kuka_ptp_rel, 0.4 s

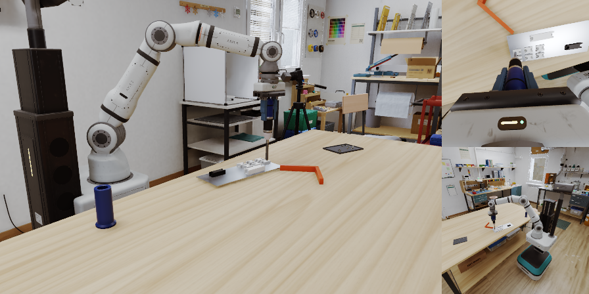R joints 50 27 77 0 76 56, 435 -446 943, 0 0 -100, -96 27 0, 32. Torso joints 306. Base. Camera -601 -1089 1147, 74 62 -25, 64 -77 0

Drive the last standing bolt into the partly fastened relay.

PTP_REL {A1 0.02, A2 -0.08, A3 0.12, A4 0.09, A5 -0.17, A6 -29.10}
GRIP(0.0)
